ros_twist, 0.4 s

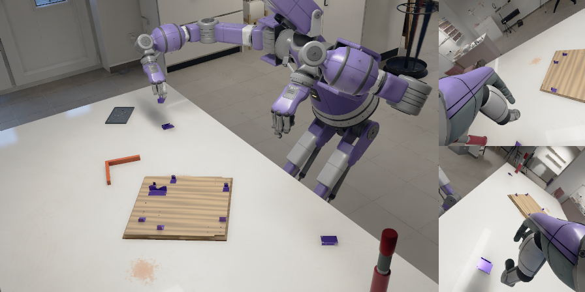R 504 -404 149, 0 2 -100, 15 99 2, 25, tips 16 19 107, 17 74 108, 6 44 74, -10 40 66. L 471 331 319, 0 0 -100, -97 -25 0, 5, tips 15 -32 124, 15 -62 125, 7 -44 74, -10 -41 66. Base. Camera 1173 1160 983, -43 -72 -55, -84 54 -6

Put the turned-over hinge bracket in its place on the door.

right_twist: {linear: {x: 0.002, y: -0.001, z: -0.173}, angular: {x: 0.00, y: 0.00, z: 0.00}}
right_gripper: {position: 0.025}
right_thumb: {thumb_x: 0.000, thumb_y: 0.000, thumb_z: 0.000}
right_index: {index_x: 0.000, index_y: 0.000, index_z: 0.000}
right_middle: {middle_x: 0.000, middle_y: 0.000, middle_z: 0.000}
right_ring: {ring_x: 0.000, ring_y: 0.000, ring_z: 0.000}
left_twist: {linear: {x: 0.000, y: 0.000, z: 0.000}, angular: {x: 0.00, y: 0.00, z: 0.00}}
left_gripper: {position: 0.005}
left_thumb: {thumb_x: 0.000, thumb_y: 0.000, thumb_z: 0.000}
left_index: {index_x: 0.000, index_y: 0.000, index_z: 0.000}
left_middle: {middle_x: 0.000, middle_y: 0.000, middle_z: 0.000}
left_ring: {ring_x: 0.000, ring_y: 0.000, ring_z: 0.000}
cmd_vel: {linear: {x: 0.000, y: 0.000}, angular: {z: 0.000}}
